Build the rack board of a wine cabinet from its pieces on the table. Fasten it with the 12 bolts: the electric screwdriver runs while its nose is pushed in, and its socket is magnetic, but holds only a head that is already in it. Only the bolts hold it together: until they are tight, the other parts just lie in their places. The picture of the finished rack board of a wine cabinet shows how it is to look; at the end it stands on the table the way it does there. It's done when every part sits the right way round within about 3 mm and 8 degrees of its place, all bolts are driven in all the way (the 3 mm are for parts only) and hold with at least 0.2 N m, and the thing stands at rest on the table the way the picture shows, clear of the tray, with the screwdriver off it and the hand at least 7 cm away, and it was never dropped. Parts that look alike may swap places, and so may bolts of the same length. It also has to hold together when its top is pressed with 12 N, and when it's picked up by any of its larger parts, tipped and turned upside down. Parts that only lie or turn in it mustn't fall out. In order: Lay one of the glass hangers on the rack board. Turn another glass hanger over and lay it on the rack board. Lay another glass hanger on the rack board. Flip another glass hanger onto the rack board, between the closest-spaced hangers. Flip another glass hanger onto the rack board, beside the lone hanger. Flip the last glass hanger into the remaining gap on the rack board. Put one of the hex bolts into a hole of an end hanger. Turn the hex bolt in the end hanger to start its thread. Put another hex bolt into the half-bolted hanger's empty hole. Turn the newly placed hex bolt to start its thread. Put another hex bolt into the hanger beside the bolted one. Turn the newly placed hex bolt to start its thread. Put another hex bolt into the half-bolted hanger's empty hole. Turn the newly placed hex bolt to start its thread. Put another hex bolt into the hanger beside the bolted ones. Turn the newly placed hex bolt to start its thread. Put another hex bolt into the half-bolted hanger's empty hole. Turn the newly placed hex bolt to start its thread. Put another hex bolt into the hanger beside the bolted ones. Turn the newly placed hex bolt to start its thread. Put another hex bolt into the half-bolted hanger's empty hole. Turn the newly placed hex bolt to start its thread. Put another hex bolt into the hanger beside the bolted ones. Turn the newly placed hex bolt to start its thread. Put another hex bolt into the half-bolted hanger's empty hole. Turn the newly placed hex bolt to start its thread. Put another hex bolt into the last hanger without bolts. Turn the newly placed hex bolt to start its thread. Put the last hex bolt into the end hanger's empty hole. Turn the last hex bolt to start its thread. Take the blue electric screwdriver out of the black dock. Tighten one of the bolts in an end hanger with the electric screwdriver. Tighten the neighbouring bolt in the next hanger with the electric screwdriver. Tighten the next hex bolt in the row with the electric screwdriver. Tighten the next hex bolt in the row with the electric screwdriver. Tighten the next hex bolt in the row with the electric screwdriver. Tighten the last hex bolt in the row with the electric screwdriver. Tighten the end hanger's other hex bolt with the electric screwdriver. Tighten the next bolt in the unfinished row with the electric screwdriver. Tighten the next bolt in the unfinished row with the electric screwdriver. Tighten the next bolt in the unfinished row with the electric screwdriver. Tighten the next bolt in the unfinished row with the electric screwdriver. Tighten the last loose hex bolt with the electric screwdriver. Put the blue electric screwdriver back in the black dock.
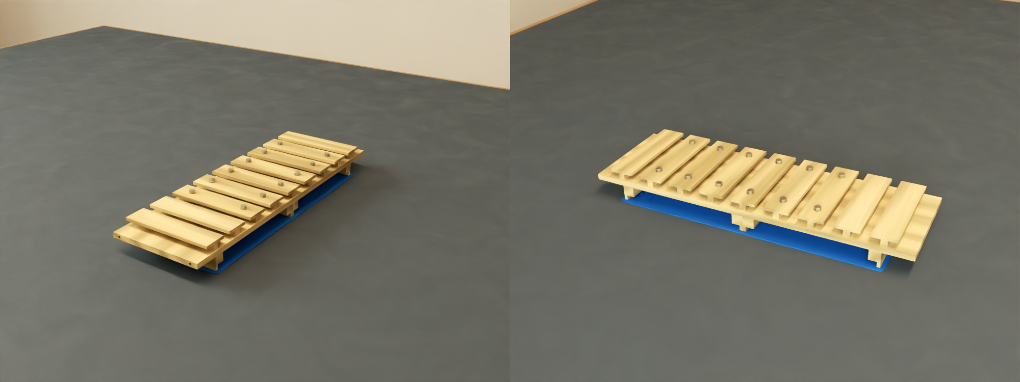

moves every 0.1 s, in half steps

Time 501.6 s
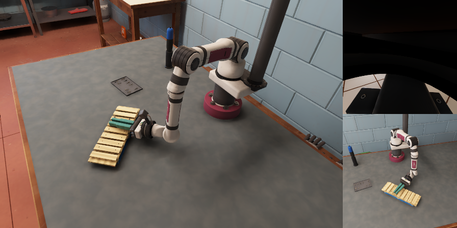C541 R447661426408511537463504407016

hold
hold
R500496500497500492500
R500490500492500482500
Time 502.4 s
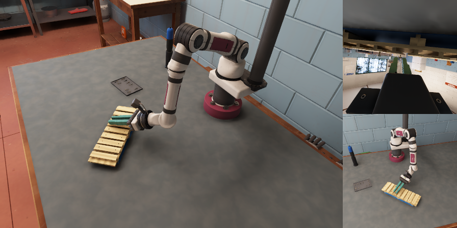C541 R447660426415539535464503407012

R501502503478502445500
R502504501477502444500
R503506499476502446500
R501506496478502451500
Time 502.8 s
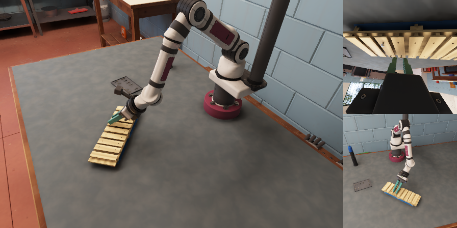C541 R448661426437573527463503407018

R500504496480500456500
R500502496483500461500
R501502498483500461500
R503502499483502459500
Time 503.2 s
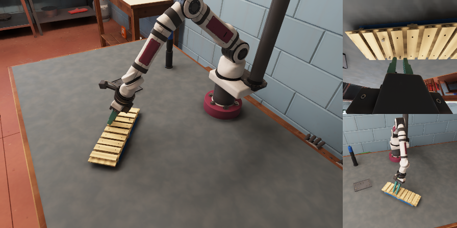C541 R447661426460590518463502407018

R503504499482502459500
R505506498480500456500
R503504497482498459500
R503502497485498466500
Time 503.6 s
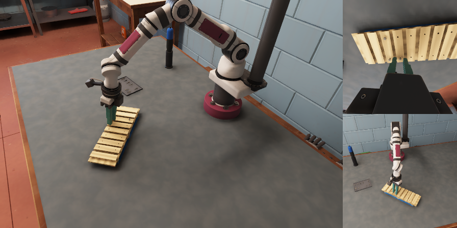C541 R448662425489599506463502407018

R501502498489500479500
hold
R500500500499500497500
hold
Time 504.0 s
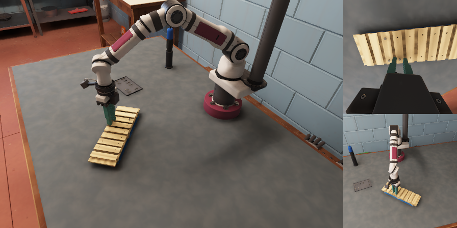C541 R448662425499600501463501407018

hold
hold
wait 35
R500502500
R500506500
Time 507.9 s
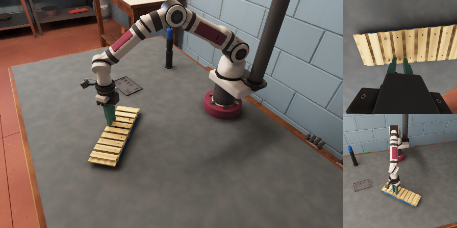C541 R448662425499600502463501407018

R501506498500500500482
R501504498
hold
hold
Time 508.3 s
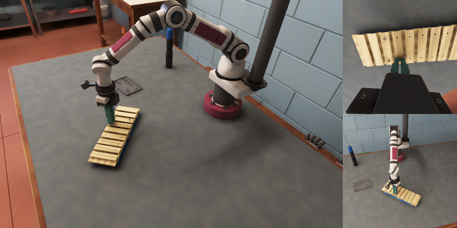C541 R448663425499600502463501407006

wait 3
R500504500
R499504502500512500500
R499504502500536500500
R499504502500566500500
R499504502502592501500
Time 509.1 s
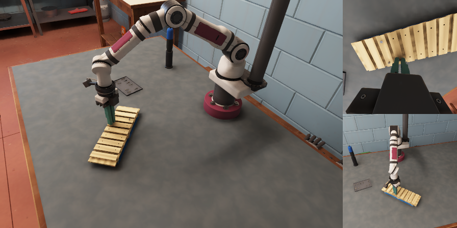C541 R448663425499600501442501418006

R502504501502606501500
R502504501500612500500
R502504501500612500500
R502506501501612498500
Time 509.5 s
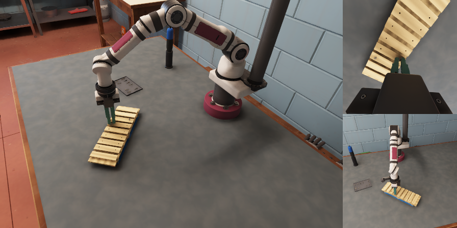C541 R448663425500600502402500481006

R502506501501612498500
R502506501499614497500
R502506501498614499500
R503506499500614500500
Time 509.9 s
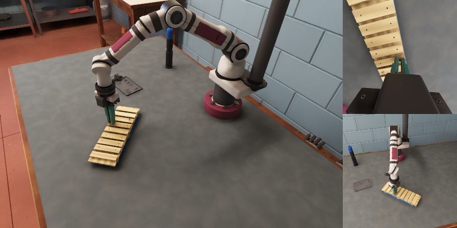C541 R447663426501600501418501557006

R501506498501612498500
R501506498499612497500
R501506498498612499500
R501506498499612502500
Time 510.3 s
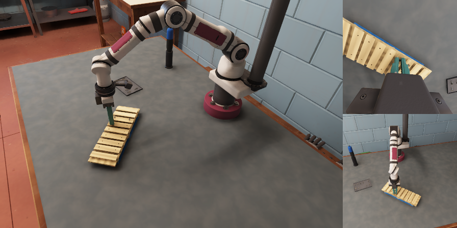C541 R448663426502600500482500598006

R501506498500614500500
R500506500498614499500
R500506500498606499500
R500506500500588500500
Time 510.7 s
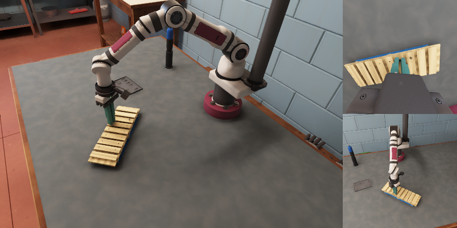C541 R448663426501600498557501582006

R502506501500562500514
R502504501499532502510
R502504501500498500500
R500500500500466500500
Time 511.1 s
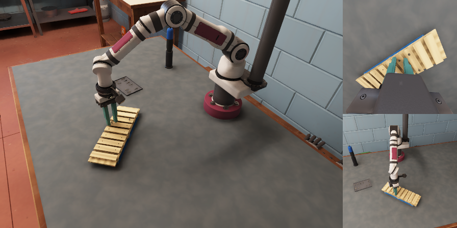C541 R449663426500600498576501565020

R498500499500436500500
R500500500500410500500
R500500500500396500500
R500498500500390500500
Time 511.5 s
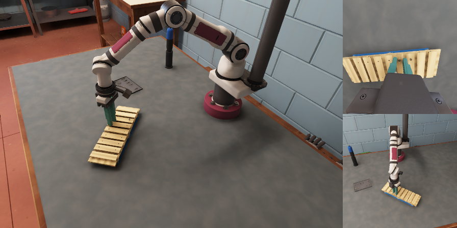C541 R448663426501600499528501596016

R500500500500390500500
R500500500500390500500
R500500500500398500500
R500500500500414500500
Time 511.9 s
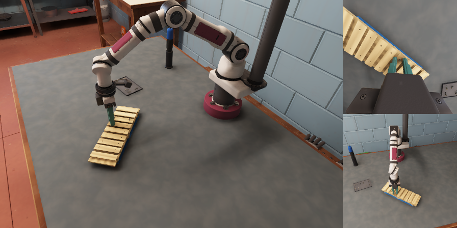C541 R448663426502600500454501589016

R500500500500440500500
R500498500500470500500
R500496500500490500484
hold
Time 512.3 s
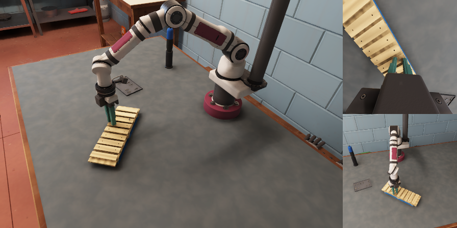C541 R448663426502600500431501572016

hold
hold
hold
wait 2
R500502500
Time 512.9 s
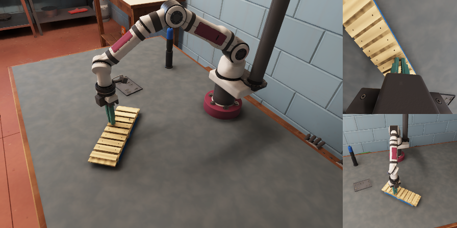C541 R448663426502600500431501572006

R500504500500512500500
R500504500500538500500
R500504500500566500500
R500504500502590501500
